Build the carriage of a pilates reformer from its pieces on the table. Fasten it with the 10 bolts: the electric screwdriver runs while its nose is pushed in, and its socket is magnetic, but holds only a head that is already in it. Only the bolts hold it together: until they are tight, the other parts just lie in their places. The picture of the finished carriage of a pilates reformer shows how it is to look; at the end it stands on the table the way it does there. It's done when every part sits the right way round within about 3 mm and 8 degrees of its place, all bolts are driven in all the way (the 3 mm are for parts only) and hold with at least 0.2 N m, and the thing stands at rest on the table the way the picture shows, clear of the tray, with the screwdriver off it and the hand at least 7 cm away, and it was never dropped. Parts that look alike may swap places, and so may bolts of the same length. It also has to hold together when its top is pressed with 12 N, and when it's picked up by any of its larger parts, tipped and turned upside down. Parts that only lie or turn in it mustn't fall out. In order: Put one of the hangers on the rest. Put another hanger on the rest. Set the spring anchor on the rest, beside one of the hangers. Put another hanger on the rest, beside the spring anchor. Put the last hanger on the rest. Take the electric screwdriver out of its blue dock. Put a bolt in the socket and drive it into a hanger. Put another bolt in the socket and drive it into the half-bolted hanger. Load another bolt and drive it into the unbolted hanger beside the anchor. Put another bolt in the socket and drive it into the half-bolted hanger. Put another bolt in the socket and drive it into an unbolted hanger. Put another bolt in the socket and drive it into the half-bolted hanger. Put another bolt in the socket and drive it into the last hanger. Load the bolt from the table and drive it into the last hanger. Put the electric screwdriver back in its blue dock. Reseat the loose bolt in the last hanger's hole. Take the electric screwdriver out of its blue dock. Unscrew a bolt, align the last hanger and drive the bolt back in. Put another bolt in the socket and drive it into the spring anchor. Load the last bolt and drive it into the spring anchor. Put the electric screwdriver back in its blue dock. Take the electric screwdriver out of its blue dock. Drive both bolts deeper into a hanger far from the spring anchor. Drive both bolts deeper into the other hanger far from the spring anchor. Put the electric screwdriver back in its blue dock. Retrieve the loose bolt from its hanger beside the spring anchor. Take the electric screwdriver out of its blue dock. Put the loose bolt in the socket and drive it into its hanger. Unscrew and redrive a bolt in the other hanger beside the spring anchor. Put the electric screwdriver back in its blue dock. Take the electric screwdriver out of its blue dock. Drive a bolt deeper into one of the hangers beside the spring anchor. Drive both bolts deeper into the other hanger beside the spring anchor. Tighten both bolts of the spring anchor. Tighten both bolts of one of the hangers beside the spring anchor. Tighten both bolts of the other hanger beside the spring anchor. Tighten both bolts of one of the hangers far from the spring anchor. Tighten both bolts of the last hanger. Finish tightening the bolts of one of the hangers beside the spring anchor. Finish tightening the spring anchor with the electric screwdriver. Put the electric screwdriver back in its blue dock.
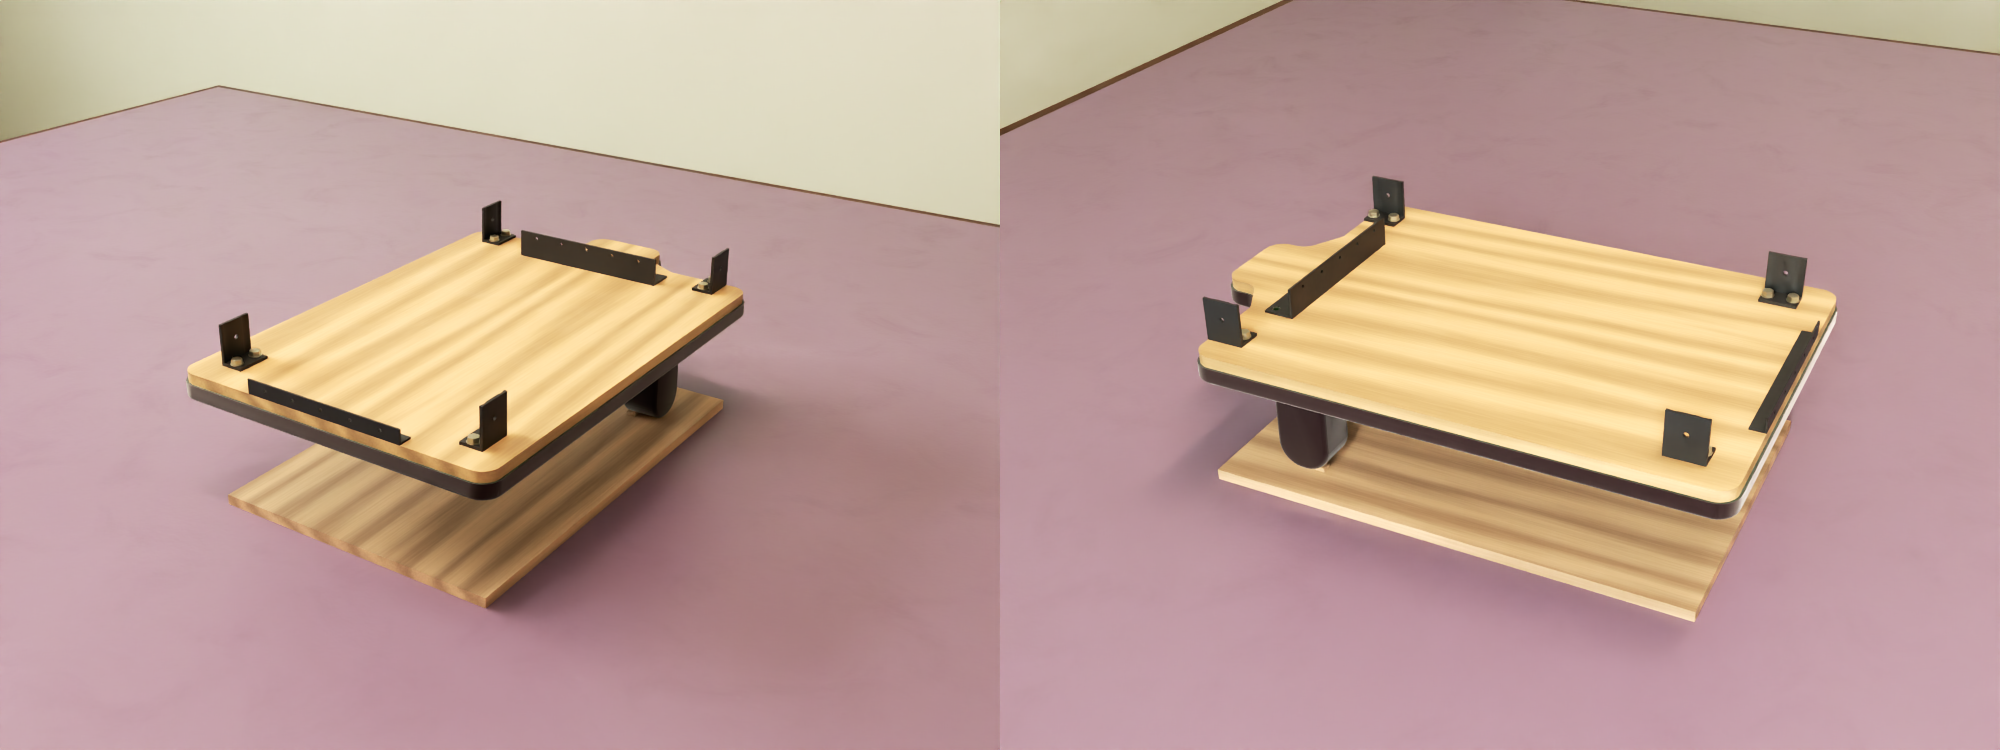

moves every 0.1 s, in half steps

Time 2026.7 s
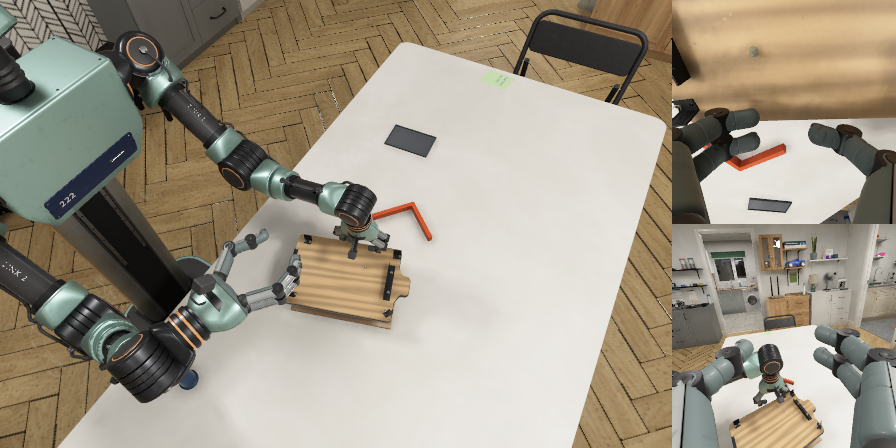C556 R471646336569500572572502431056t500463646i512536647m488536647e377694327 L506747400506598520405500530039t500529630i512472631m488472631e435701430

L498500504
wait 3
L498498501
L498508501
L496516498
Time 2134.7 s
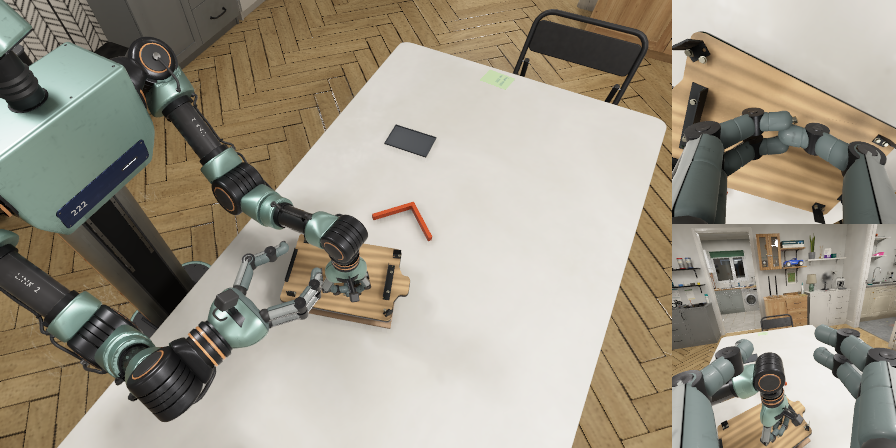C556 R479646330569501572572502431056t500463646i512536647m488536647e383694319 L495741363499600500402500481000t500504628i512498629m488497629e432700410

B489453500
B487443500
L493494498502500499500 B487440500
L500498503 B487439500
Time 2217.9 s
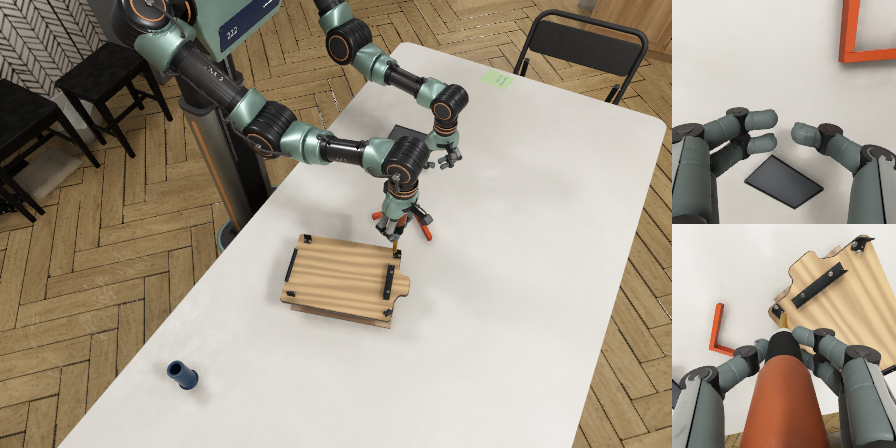C556 R526716391500600501426501433019t500480645i512515646m488516646e456670428 L562747464501600501402501482011t500515630i512487631m488487631e500677514

hold
hold
hold
Rm500474487
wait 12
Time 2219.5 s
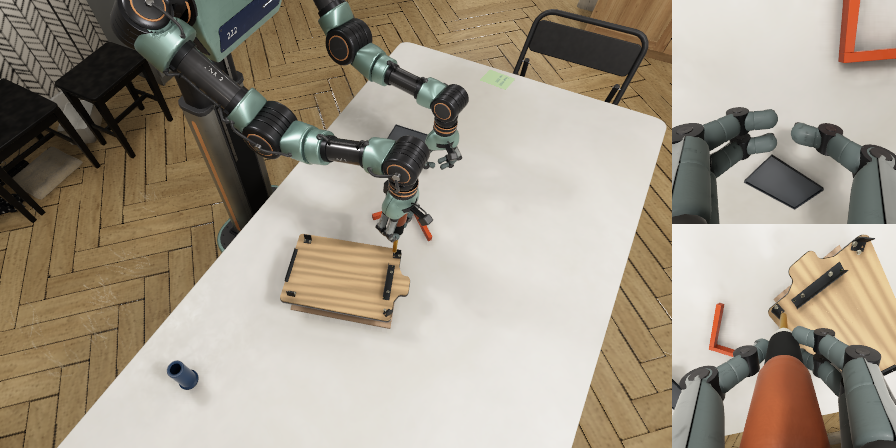C556 R526716391500600501426501433019t500480645i512515646m488516646e456670428 L562747464501600501402501482011t500515630i512487631m488487631e500677514

hold
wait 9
R498500504
R499504506
R498512507
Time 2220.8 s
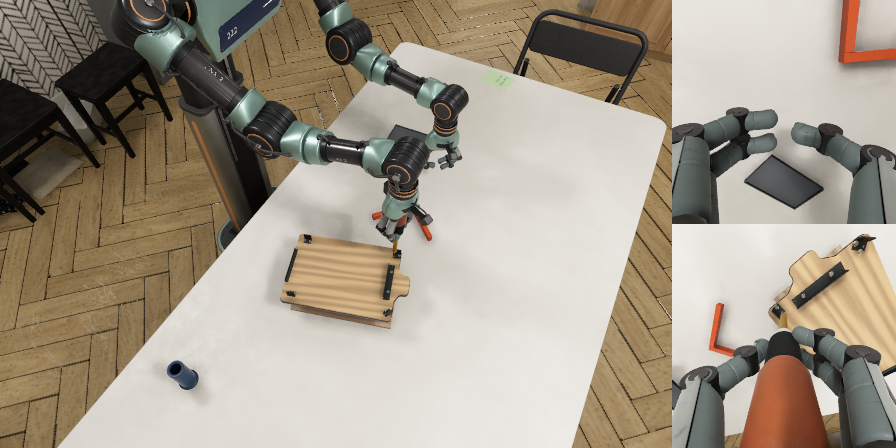C556 R526716391500600501426501433019t500480645i512515646m488516646e456670428 L562747464501600501402501482011t500515630i512487631m488487631e500677514

R499516506
R498516504
R498510504
R497504502
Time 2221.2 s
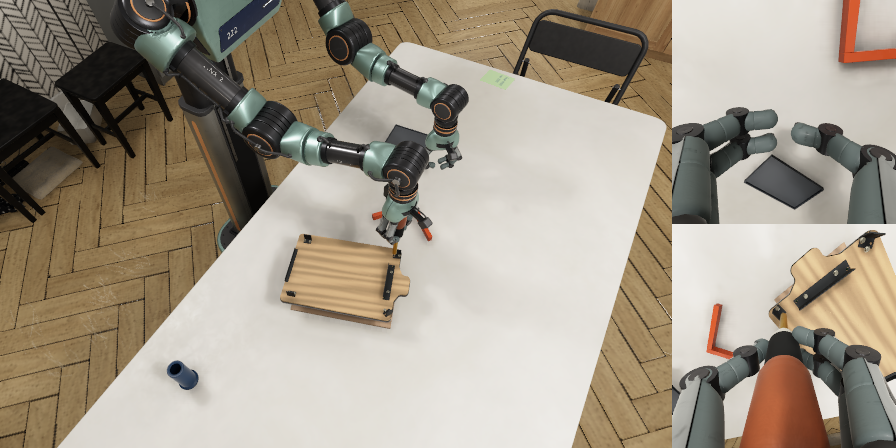C556 R526720392500600501426501433019t500480645i512515646m488516646e456671428 L562748464501600501402501482011t500515630i512487631m488487631e500677514

hold
hold
hold
hold
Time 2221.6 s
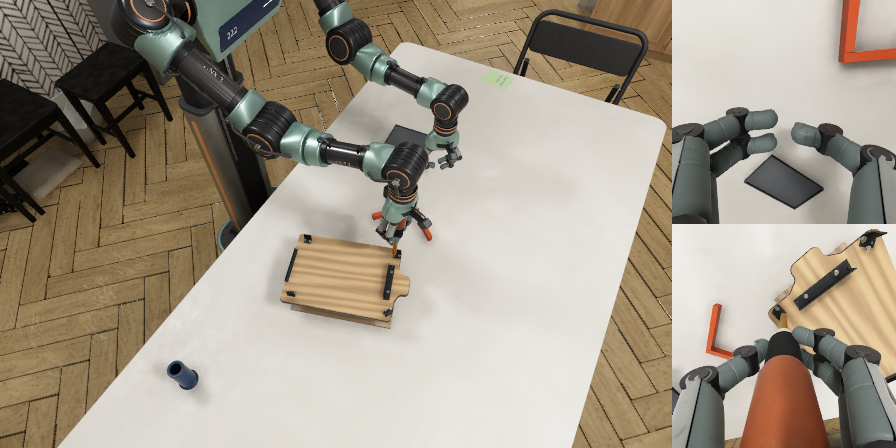C556 R526721392500600501426501433019t500480645i512515646m488516646e456671428 L562748464501600501402501482011t500515630i512487631m488487631e500677514

hold
Ri500474486
hold
hold
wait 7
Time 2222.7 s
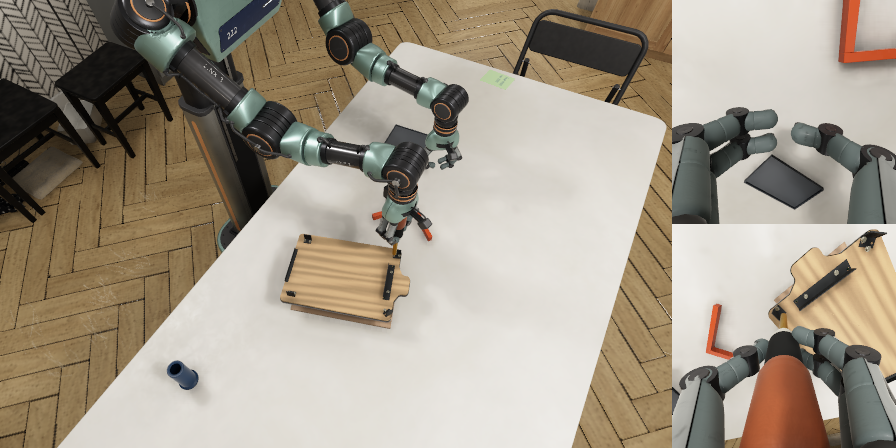C556 R526720392500600501426501433019t500480645i512515646m488516646e456671428 L562747464501600501402501482011t500515630i512487631m488487631e500677514

hold
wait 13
R498498504
R499500506
R498502504i500474487
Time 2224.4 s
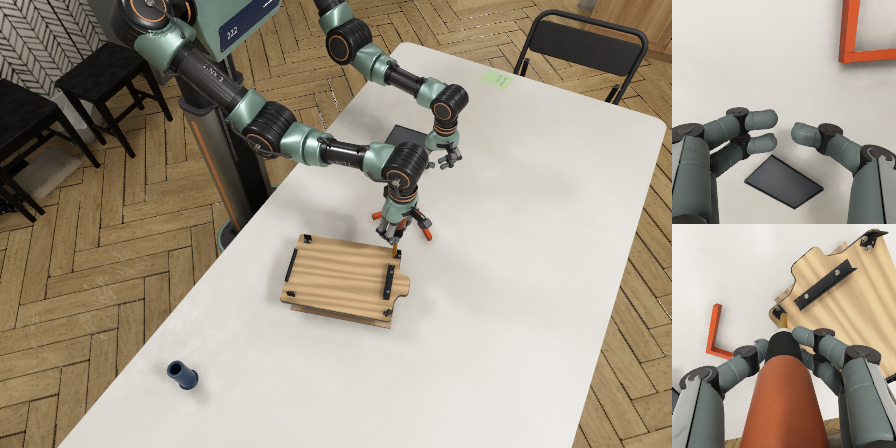C556 R526721392500600501426501433019t500480645i512515646m488516646e456671429 L562747464501600501402501482011t500515630i512487631m488487631e500677514

R497500502
hold
R498498501
hold
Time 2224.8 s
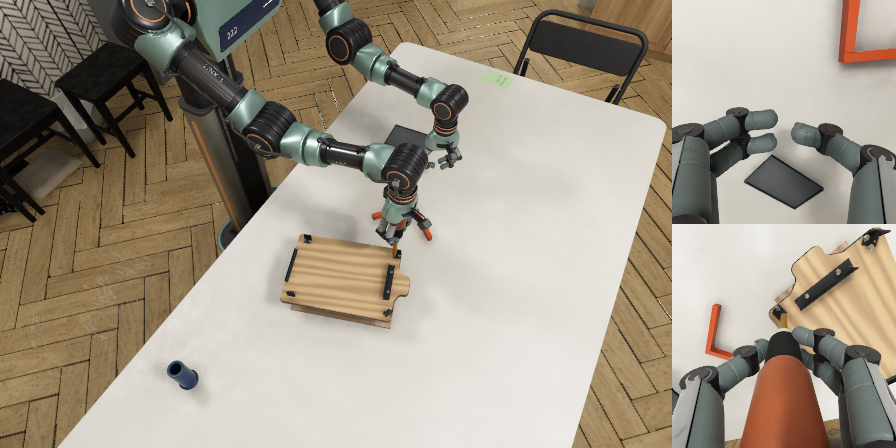C556 R526722392500600501426501433019t500480645i512515646m488516646e456671429 L562747464501600501402501482011t500515630i512487631m488487631e500677514

R497496502
R497496502
R497498502
hold
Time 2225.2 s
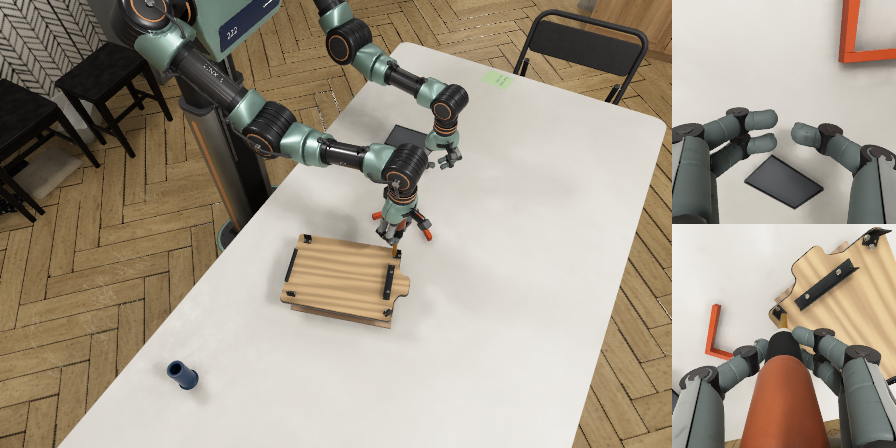C556 R526722392500600501426501433019t500480645i512515646m488516646e456671429 L562747464501600501402501482011t500515630i512487631m488487631e500677514

hold
hold
R500498503
hold
R498498504
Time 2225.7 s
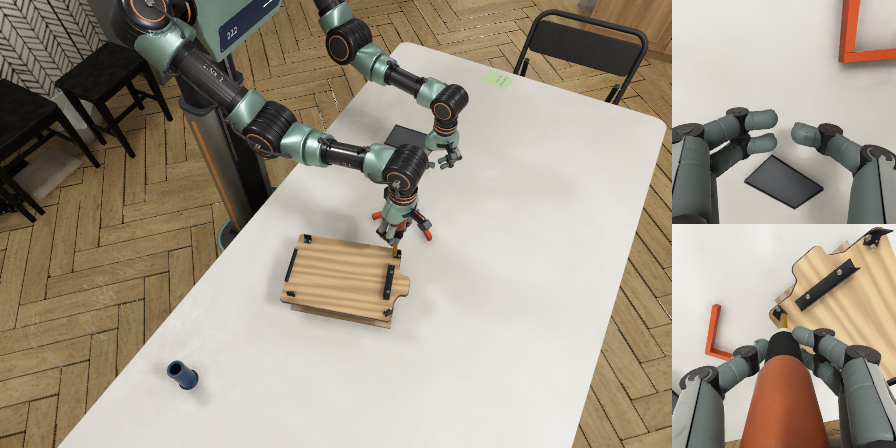C556 R526722392500600501426501433019t500480645i512515646m488516646e456671429 L562747464501600501402501482011t500515630i512487631m488487631e500677514

hold
hold
hold
hold
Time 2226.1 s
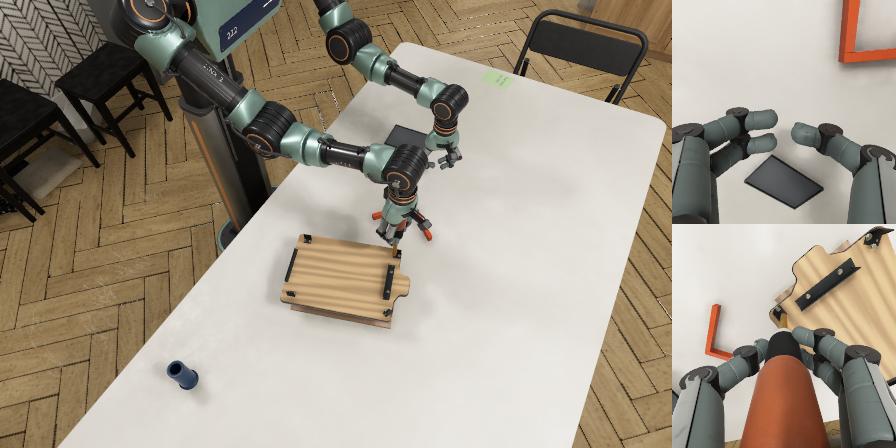C556 R526723392500600501426501433019t500480645i512515646m488516646e456671429 L562747464501600501402501482011t500515630i512487631m488487631e500677514

hold
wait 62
R497496500
hold
R497498500
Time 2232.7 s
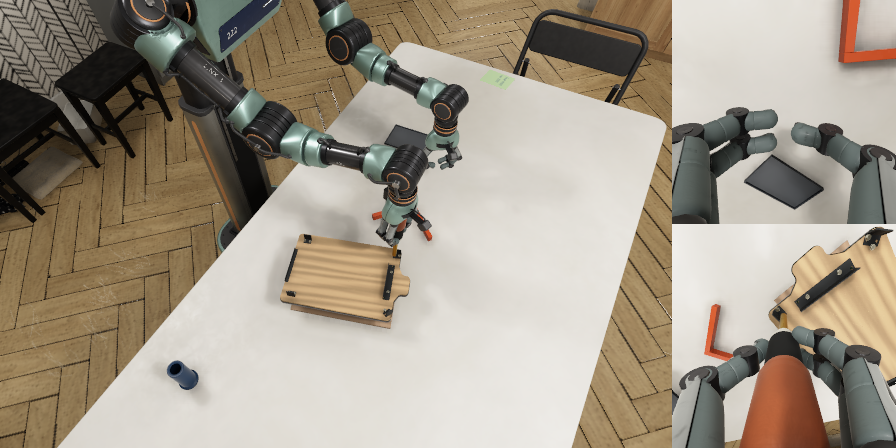C556 R526723392500600501426501433019t500480645i512515646m488516646e456671429 L562747464501600501402501482011t500515630i512487631m488487631e500677514

hold
hold
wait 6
R498498501
hold
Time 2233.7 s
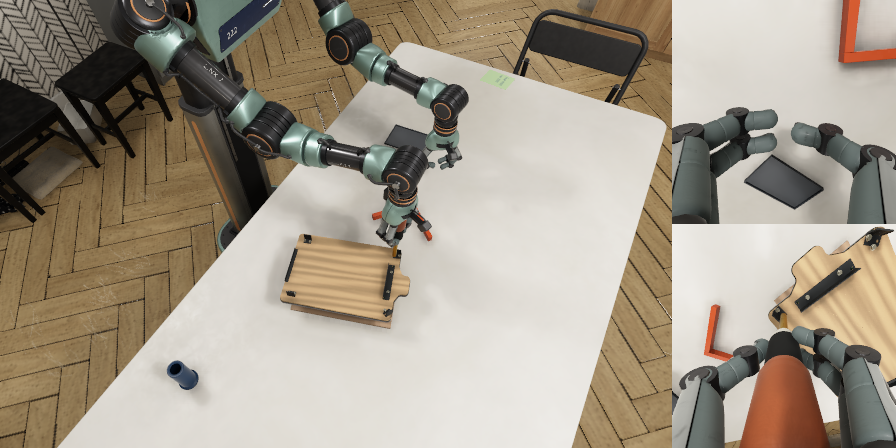C556 R526723392500600501426501433019t500480645i512515646m488516646e456671428 L562747464501600501402501482011t500515630i512487631m488487631e500677514

hold
hold
hold
hold
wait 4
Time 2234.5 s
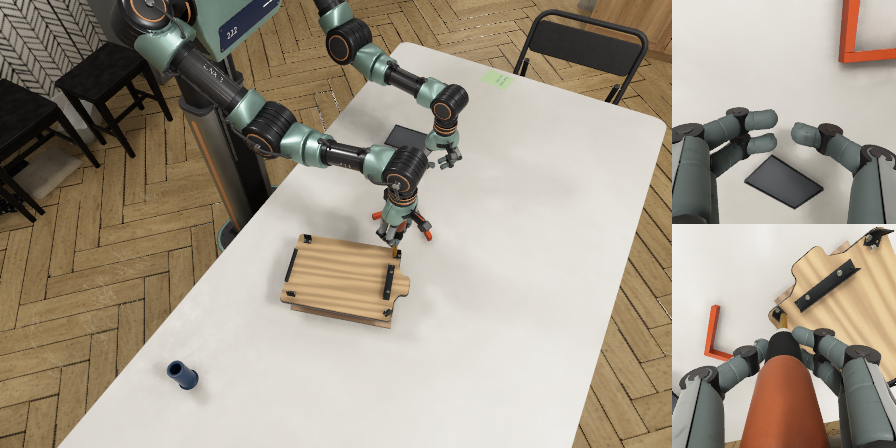C556 R526723392500600501426501433019t500480645i512515646m488516646e456671428 L562747464501600501402501482011t500515630i512487631m488487631e500677514

hold
hold
hold
hold
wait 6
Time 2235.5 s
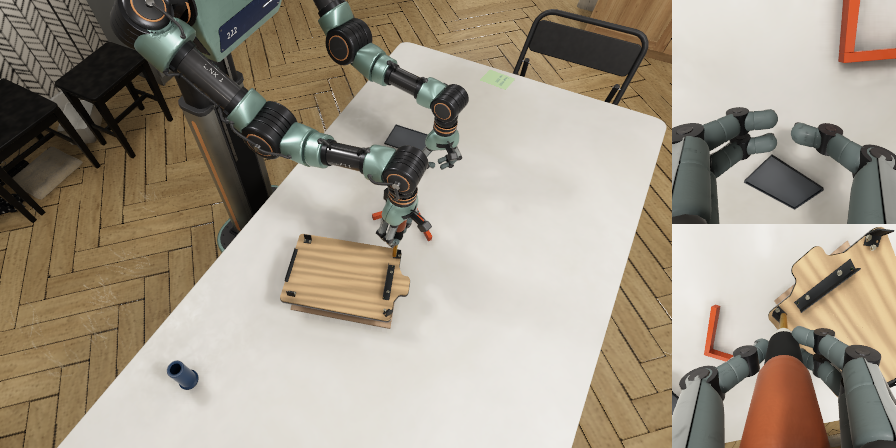C556 R526723392500600501426501433019t500480645i512515646m488516646e456671428 L562747464501600501402501482011t500515630i512487631m488487631e500677514

hold
hold
hold
hold
hold
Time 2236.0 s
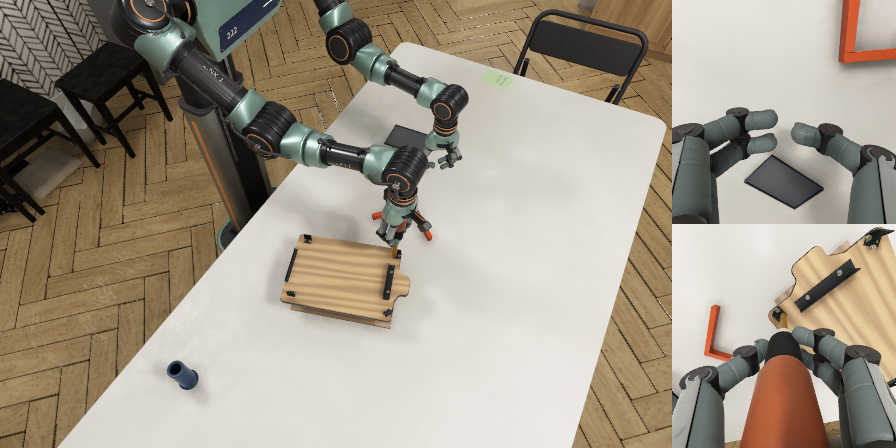C556 R526723392500600501426501433019t500480645i512515646m488516646e456671428 L562747464501600501402501482011t500515630i512487631m488487631e500677514

hold
hold
hold
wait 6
R498498504
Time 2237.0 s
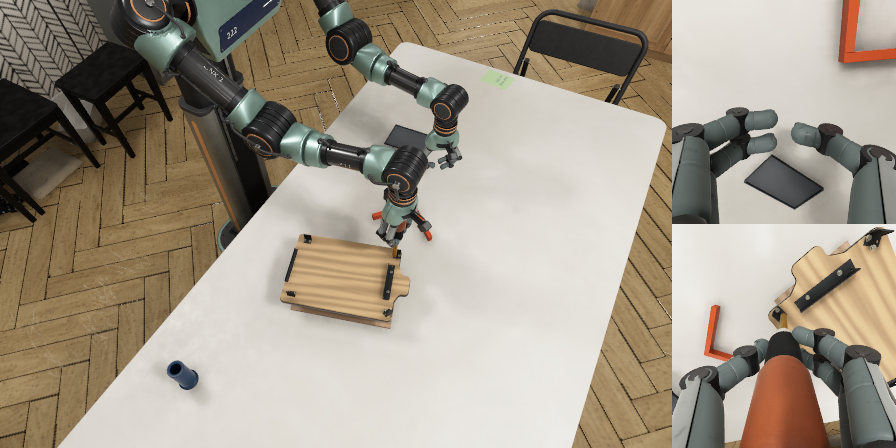C556 R526723392500600501426501433019t500480645i512515646m488516646e456671428 L562747464501600501402501482011t500515630i512487631m488487631e500677514

R498498507
hold
R498498507
R498498507
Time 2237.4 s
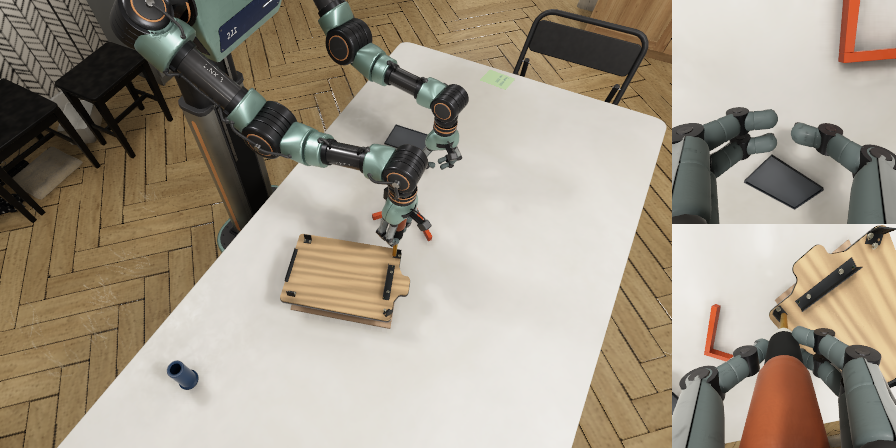C556 R526723393500600501426500433019t500480645i512515646m488516646e456672429 L562747464501600501402501482011t500515630i512487631m488487631e500677514

hold
hold
hold
R498498501
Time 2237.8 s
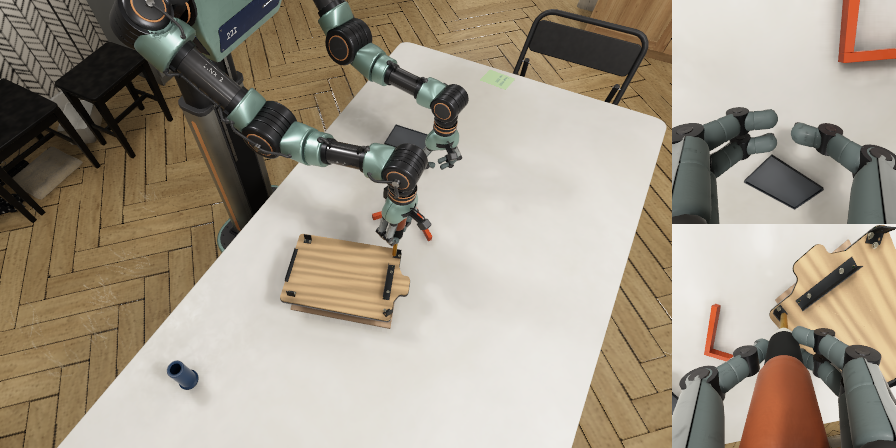C556 R526723393500600500426500433019t500480645i512515646m488516646e456672429 L562747464501600501402501482011t500515630i512487631m488487631e500677514

R499498498
R498498497 L498498501
R498498497
hold
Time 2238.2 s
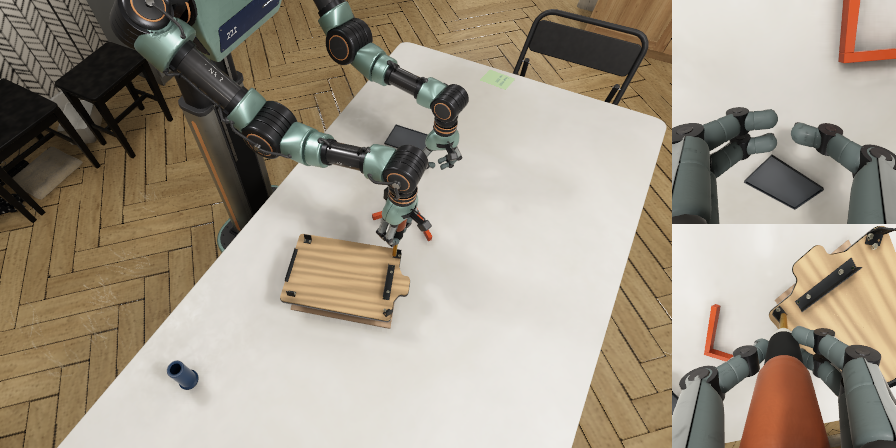C556 R526723392500600501426501433019t500480645i512515646m488516646e456671429 L562747464501600501402501482011t500515630i512487631m488487631e500677514

hold
hold
hold
hold
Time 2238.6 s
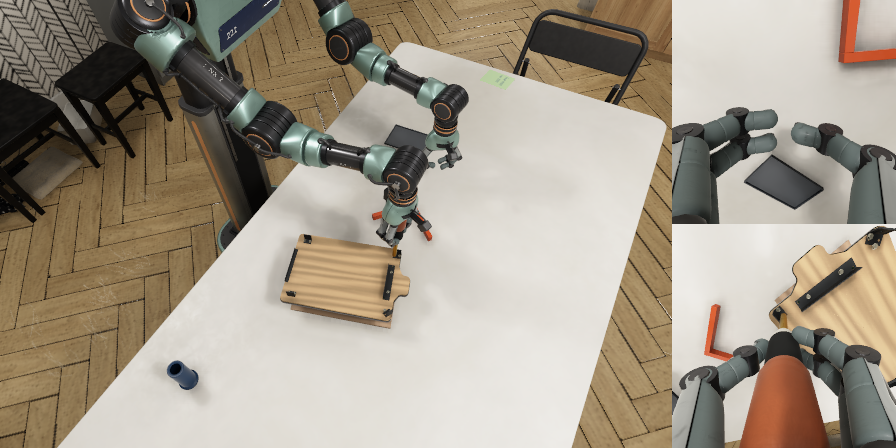C556 R526723392500600501426501433019t500480645i512515646m488516646e456671428 L562748464501600501402501482011t500515630i512487631m488487631e500677514

hold
hold
hold
hold
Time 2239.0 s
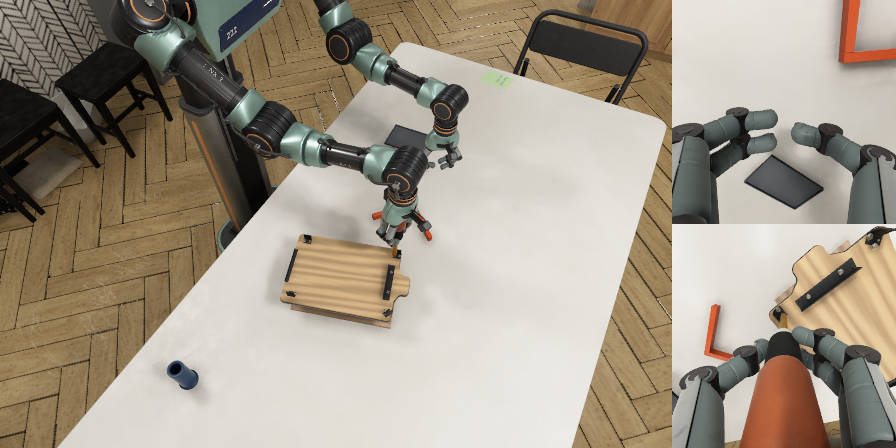C556 R526723392500600501426501433019t500480645i512515646m488516646e456671428 L562748464501600501402501482011t500515630i512487631m488487631e500677514

hold
hold
Rt500531484
hold
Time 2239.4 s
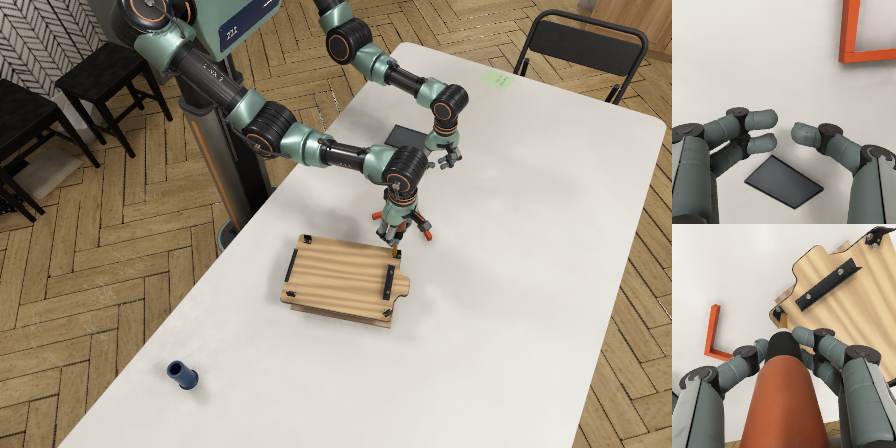C556 R526723392500600501426501433019t500480645i512515646m488516646e456671428 L562748464501600501402501482011t500515630i512487631m488487631e500677514

hold
hold
hold
hold
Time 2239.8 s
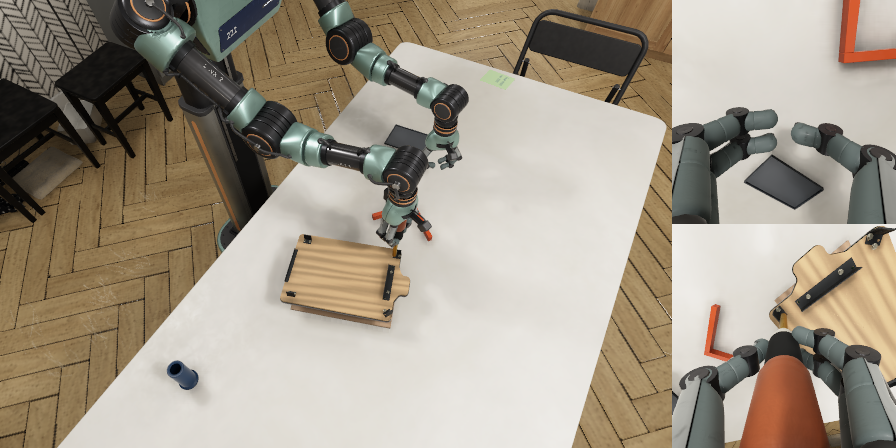C556 R526723392500600501426501433019t500480645i512515646m488516646e456671428 L562748464501600501402501482011t500515630i512487631m488487631e500677514

hold
hold
hold
hold
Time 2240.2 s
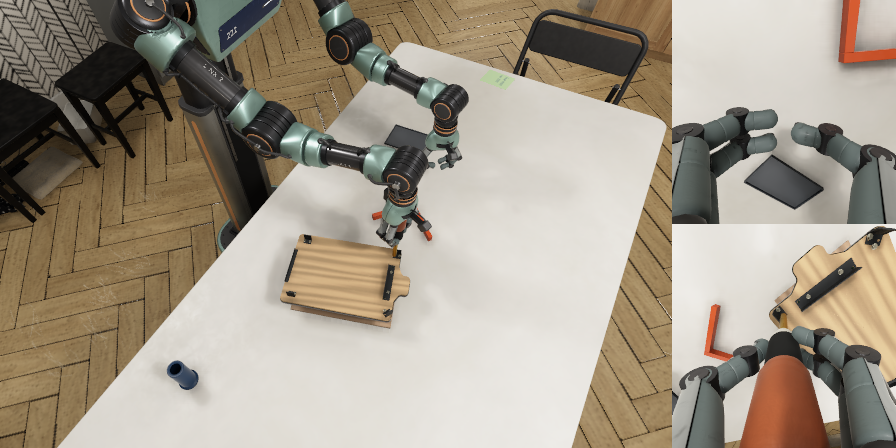C556 R526723392500600501426501433019t500480645i512515646m488516646e456671428 L562748464501600501402501482011t500515630i512487631m488487631e500677514

hold
hold
hold
hold
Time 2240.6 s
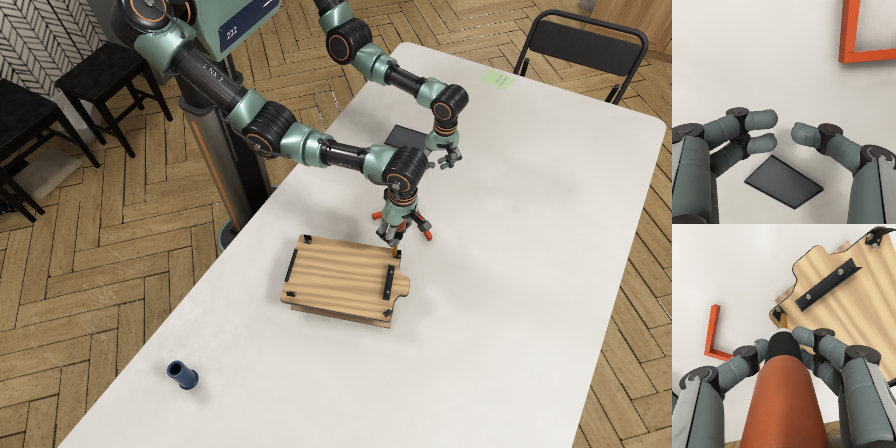C556 R526723392500600501426501433019t500480645i512515646m488516646e456671428 L562748464501600501402501482011t500515630i512487631m488487631e500677514

hold
hold
hold
hold
